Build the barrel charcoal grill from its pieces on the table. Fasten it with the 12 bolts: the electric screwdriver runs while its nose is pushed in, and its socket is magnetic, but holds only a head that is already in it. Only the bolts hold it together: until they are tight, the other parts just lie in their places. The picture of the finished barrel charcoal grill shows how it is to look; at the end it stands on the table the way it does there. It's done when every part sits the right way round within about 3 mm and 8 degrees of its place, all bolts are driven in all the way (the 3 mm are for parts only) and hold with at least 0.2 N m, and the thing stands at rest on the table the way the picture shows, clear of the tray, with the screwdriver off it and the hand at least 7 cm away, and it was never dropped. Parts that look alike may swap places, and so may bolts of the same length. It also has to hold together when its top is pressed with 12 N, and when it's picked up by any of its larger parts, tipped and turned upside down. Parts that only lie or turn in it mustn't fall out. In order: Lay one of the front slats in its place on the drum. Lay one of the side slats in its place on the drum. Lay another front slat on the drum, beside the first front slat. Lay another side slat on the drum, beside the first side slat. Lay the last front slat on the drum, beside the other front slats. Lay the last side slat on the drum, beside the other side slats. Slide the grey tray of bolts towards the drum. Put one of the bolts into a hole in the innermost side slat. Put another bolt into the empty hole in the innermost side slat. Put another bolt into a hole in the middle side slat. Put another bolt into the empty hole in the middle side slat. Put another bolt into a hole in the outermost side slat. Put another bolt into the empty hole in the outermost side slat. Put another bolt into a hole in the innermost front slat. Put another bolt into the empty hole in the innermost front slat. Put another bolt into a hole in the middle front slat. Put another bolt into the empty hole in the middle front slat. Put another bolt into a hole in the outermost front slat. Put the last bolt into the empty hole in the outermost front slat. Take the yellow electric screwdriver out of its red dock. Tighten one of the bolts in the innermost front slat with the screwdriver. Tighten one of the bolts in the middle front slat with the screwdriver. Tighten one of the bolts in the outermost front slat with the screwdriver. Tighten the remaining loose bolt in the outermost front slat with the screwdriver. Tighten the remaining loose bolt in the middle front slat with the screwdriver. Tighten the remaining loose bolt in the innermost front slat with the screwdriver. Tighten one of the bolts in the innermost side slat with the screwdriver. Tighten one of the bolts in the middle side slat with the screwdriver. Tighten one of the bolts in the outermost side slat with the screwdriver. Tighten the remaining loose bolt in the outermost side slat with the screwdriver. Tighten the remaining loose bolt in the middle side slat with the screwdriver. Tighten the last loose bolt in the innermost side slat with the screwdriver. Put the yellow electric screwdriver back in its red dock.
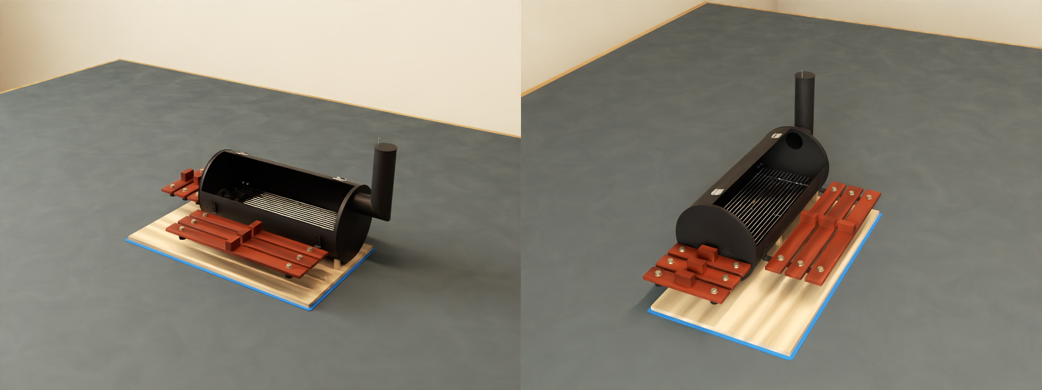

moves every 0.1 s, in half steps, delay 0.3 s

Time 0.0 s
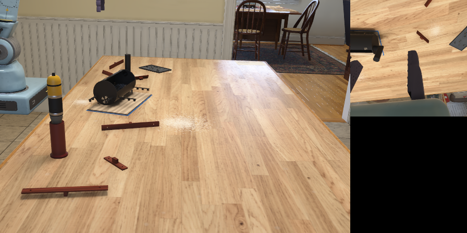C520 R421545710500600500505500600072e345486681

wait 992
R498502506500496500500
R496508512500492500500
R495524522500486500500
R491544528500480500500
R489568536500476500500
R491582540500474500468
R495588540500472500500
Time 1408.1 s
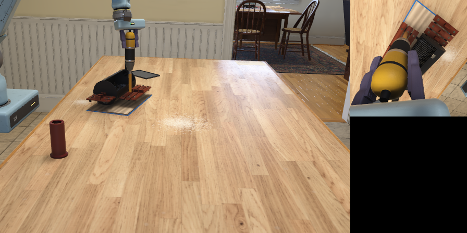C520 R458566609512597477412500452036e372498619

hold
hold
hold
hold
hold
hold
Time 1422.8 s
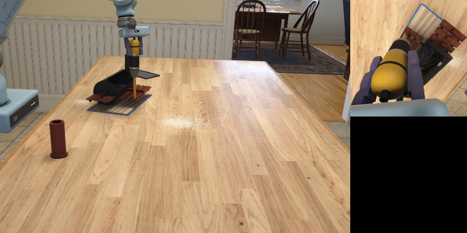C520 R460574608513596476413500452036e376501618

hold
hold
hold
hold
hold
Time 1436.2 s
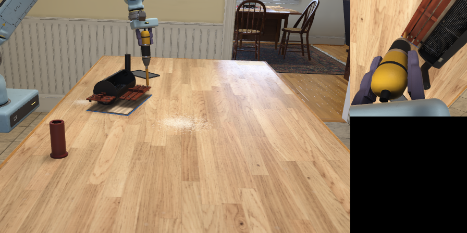C520 R468571644518596477412505453036e383505632

R500510500
R500508502
R500510500
R500510500
R500510500
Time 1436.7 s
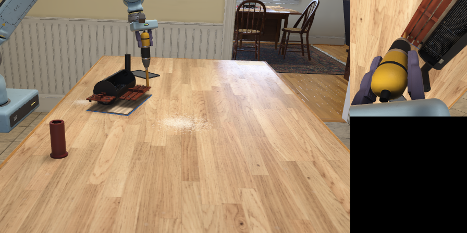C520 R468573644519595477412506453036e383505632

hold
R502510500
R504512500500500504500
R506512500500500506500
R506512502
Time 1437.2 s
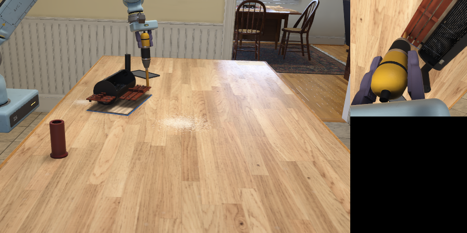C520 R468574644519595477412506453036e383505632

R506512500500500504500
R506512500500500506500
R508512500
R506512500500500504500
R506512500500500504500
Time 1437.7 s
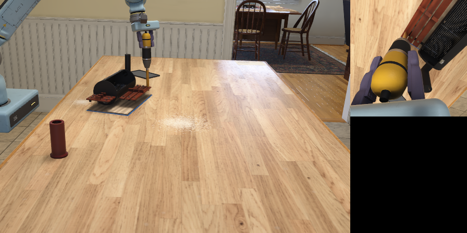C520 R470574644516596477412503452036e385507633

R506512500500500504500
hold
hold
hold
hold
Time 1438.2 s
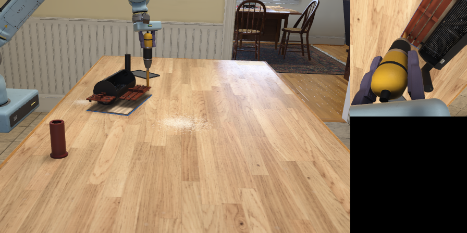C520 R471574644513596477412501453036e387509633

hold
hold
R502512500
hold
hold
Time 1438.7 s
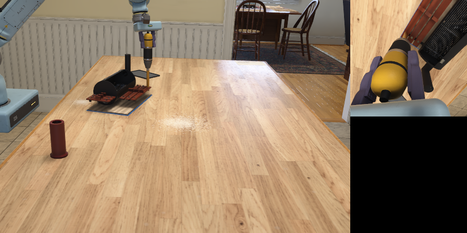C520 R471574644513596477412501453036e388509633

R502512500
hold
R502512500
hold
R502514500
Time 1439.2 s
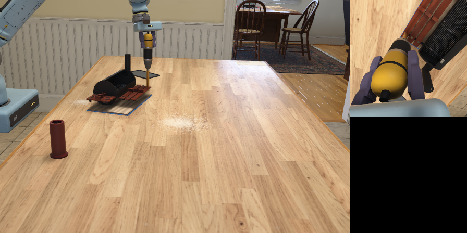C520 R471574644513596477412500453036e388509633

hold
R502512500
hold
hold
R502512500
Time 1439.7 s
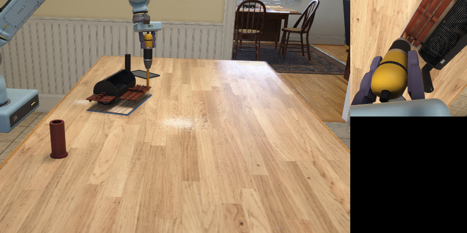C520 R471574644513596477412500453036e388509633

hold
R502512500
hold
R502514500
hold
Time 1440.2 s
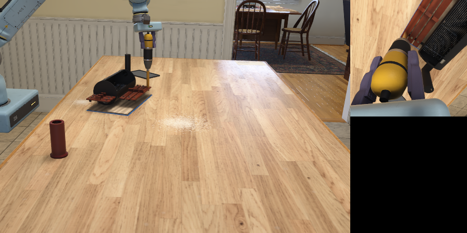C520 R471574644513596477412500453036e388510633

hold
R502512500
hold
hold
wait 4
Re500502514
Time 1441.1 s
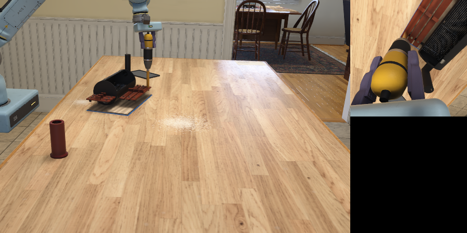C520 R471574644513596477412500453036e388509633

hold
hold
hold
hold
hold
hold
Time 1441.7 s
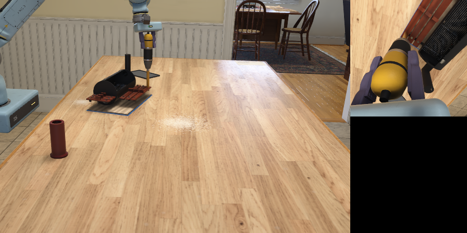C520 R471574644513596477412500453036e387509635

hold
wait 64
R500510500
R500506500
R502498500
R500488500
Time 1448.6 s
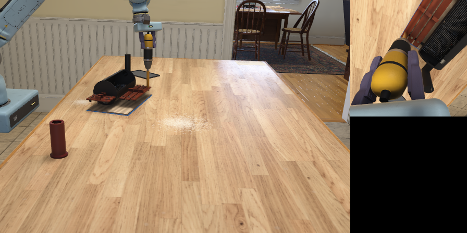C520 R471574644513596477412500453036e387509635

R496478502
R490462506
R482452509
R478460509500498502500
R480472509
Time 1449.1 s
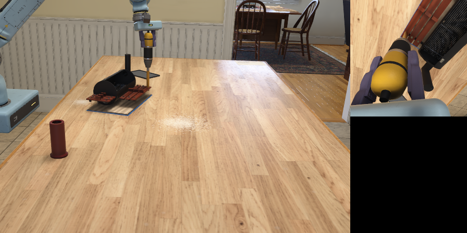C520 R471572644513596477412500453036e387509635

R484480509
R490492504
R496496502
hold
hold
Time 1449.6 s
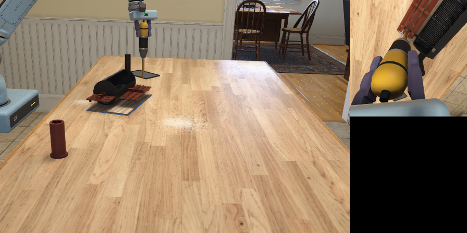C520 R466563647512597477412499452036e382505636

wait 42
R502502500
R506520496502500502500
R514540492502500506500
R514542492500500506500
R508524498
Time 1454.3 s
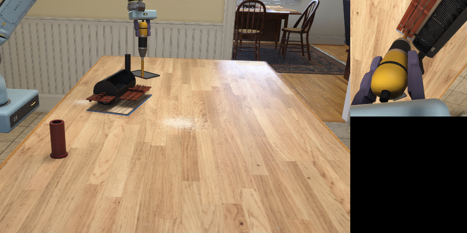C520 R466563647512597477412499452036e382505636

hold
hold
hold
hold
hold
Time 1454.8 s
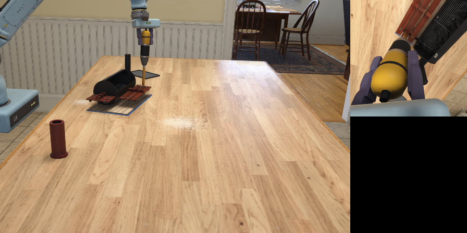C520 R468571645509597477412497452036e386508635

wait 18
R500502500
R498506500
R500510500
R500514500
R500514500
R500510500
hold
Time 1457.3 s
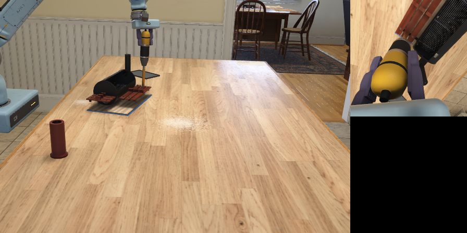C520 R468572645509597478412497452036e386508635

R502510500
R500510500
R502512500
R500510500
R500512500
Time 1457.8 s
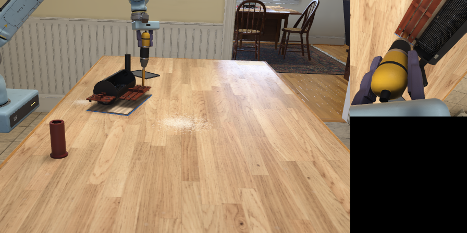C520 R468573645508597478412496452036e387509635

R498512500500500498500
R498512500500500498500
R498512500500500498500
R498512500500500498500
R498512500500500498500
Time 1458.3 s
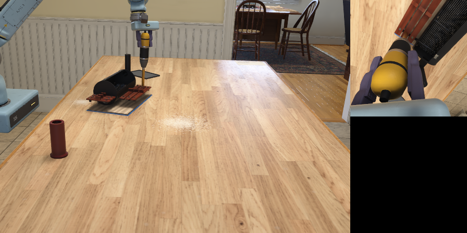C520 R467573645509597477412497452036e386508635

R498512500500500498500
R498512500
R498512500500500498500
R498514500
hold
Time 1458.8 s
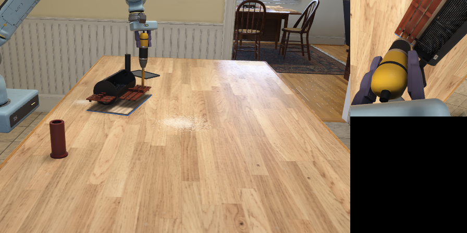C520 R466573646512597477413499452036e384507635

hold
hold
hold
hold
hold
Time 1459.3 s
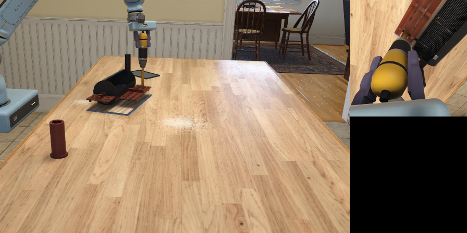C520 R466574646513596477413500452036e383506635

R502514500
hold
hold
hold
hold
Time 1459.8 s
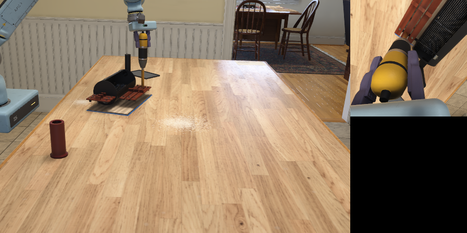C520 R466574646513596477412500452036e383506635

hold
hold
R502514500
hold
hold
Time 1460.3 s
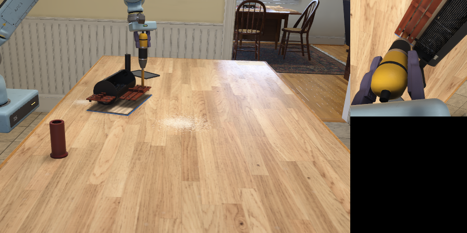C520 R466574646513596477413500452036e384506635

hold
hold
hold
R500514500
hold
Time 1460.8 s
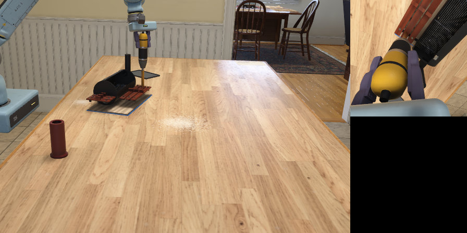C520 R466574646513596477413500452036e384506635

hold
hold
hold
hold
R502514500
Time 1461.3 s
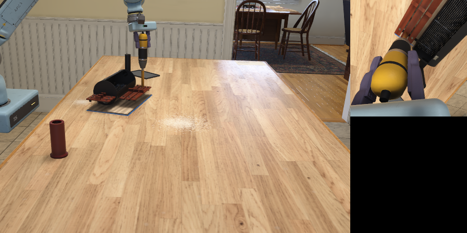C520 R466574646513596477413500451036e383506635

hold
hold
hold
hold
hold
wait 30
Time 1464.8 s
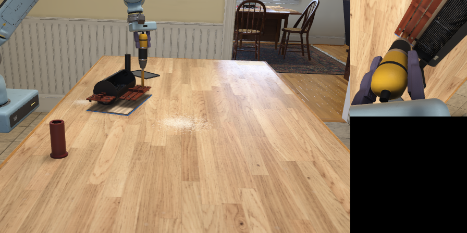C520 R466574646513596477412500452036e384506635

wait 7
R502512500
R502510500
R502502500
R502492500
R498482500
R490470504
R482456507
R478456511500502500500
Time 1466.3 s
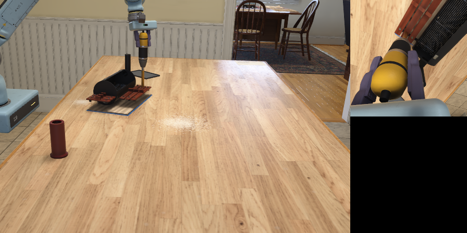C520 R466573646512597477413499452036e384506635

R480468511
R482478509
R488488504
R494496502
hold
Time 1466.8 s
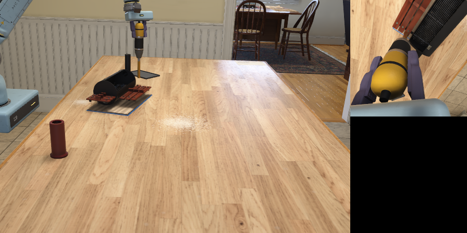C520 R461564648512597477412500452036e378502636

hold
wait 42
R500506500
R502528496
R502544494e514508488
R502536494
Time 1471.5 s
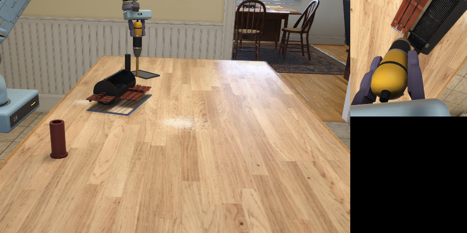C520 R460563648512597477412499452036e377502636

hold
hold
R500496502
hold
hold
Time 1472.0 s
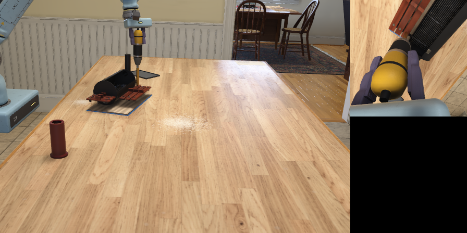C520 R461571647512597477412499453036e379503634

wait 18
R500500500
R500506500
R498510500
R498512500
R500514500
hold
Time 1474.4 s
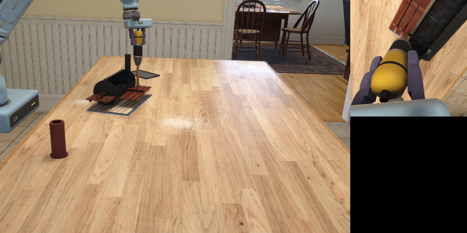C520 R461572647512597477412500452036e380503634

R500510500
R500510500
R500510500
hold
R500510500
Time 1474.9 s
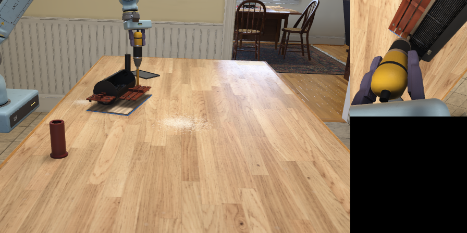C520 R461573647512597477412500452036e380503634

R500512500
hold
hold
R502512500
hold
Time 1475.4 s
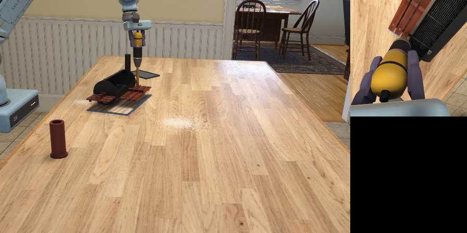C520 R461573647513597477412500452036e380503634

R500512500
R500512500
hold
R502514500
hold
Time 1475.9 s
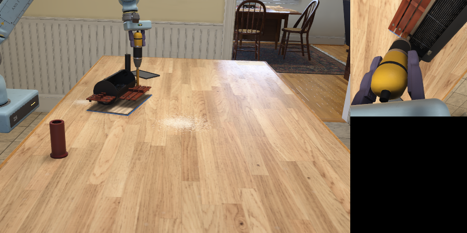C520 R461574647513597477412500452036e380503634

R500512500
hold
hold
R502512500
hold
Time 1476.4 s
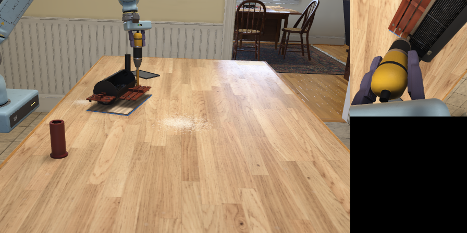C520 R460574647513596477412500452036e380503634

hold
R500514500
hold
hold
R502512500
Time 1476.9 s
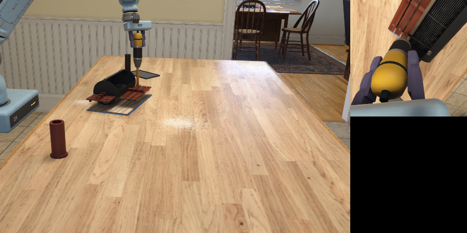C520 R461574647512597477412500452036e380503634

hold
hold
R500512500
hold
R500514500
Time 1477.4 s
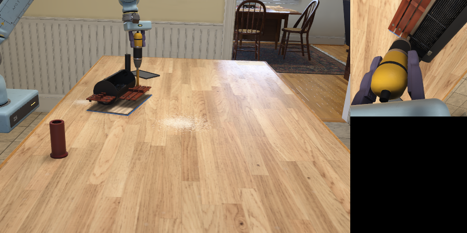C520 R461574647512597477412500452036e380503634

hold
hold
R502512500
hold
hold
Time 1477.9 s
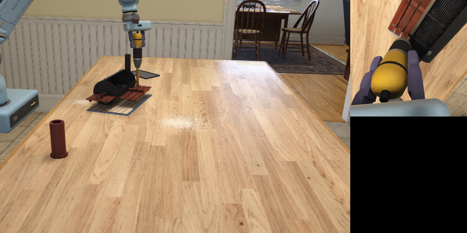C520 R460574647513597477412500452036e380503634

R500512500
R500514500
hold
hold
hold
